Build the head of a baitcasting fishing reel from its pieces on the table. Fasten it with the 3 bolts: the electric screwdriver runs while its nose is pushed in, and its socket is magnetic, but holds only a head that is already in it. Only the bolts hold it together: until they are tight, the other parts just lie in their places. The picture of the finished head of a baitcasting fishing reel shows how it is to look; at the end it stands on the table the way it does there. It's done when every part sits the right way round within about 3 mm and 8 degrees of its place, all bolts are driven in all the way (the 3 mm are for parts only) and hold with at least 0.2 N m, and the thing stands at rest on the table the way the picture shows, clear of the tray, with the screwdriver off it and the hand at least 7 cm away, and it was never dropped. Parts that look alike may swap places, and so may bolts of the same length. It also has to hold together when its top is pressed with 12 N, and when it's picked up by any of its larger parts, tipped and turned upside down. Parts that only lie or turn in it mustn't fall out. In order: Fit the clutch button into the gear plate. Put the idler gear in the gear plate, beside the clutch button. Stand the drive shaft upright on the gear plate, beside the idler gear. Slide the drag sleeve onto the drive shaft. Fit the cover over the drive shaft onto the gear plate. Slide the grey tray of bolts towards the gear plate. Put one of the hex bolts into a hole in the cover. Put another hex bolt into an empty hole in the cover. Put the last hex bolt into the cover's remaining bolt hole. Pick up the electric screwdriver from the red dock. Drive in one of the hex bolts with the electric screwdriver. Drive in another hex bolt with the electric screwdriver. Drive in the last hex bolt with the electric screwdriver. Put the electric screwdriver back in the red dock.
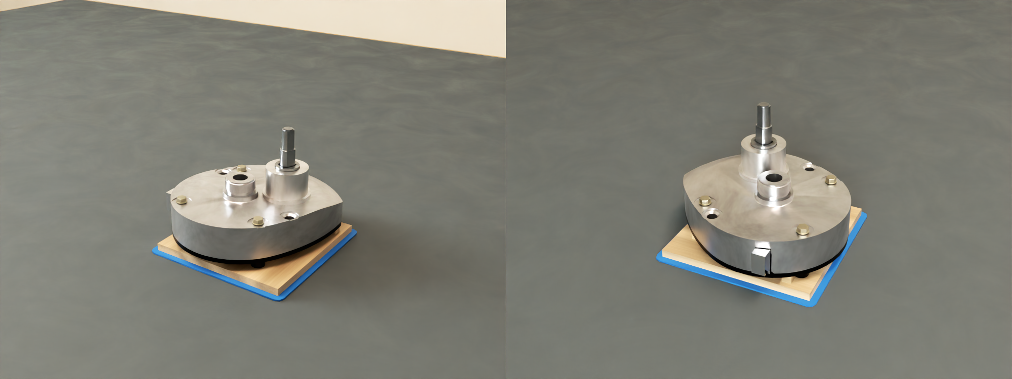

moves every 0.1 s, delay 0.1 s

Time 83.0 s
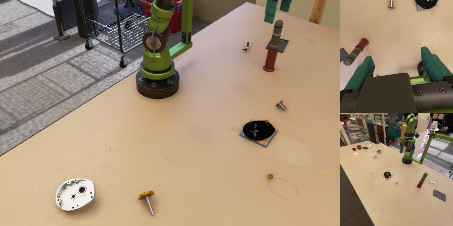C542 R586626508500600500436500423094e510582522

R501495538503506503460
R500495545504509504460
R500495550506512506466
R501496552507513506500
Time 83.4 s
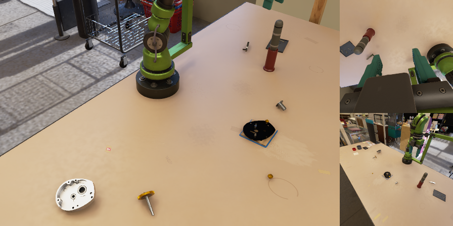C542 R586624526495600505427500431055e512582524

R501498552508513506500
R500499551508513506500
R500500551508514505500
R501506551509514504500
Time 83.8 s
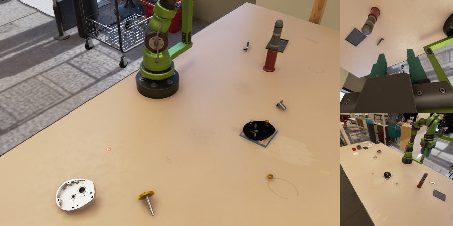C542 R586623549488598518415499448042e517584527

R501513549509513504500
R502523545509513504500
R503530540509514503500
R503536534509514502500
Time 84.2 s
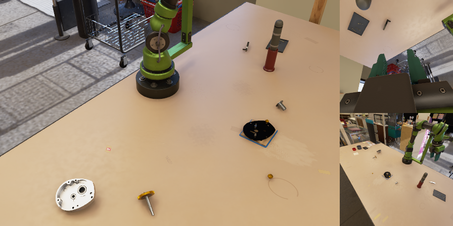C542 R587631570487593533406499466042e519585531

R502539529510514502500
R502542525510514501500
R503544522510514500500
R503545520510514500500
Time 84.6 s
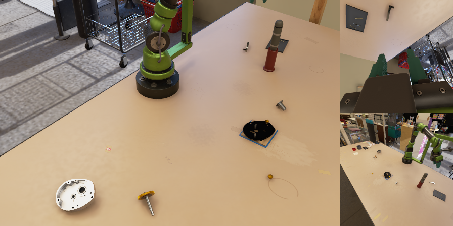C542 R588648583493587548401500486042e518584532

R503546517509514500500
R503547515509514500500
R503547514510514499500
R504547514510513498500
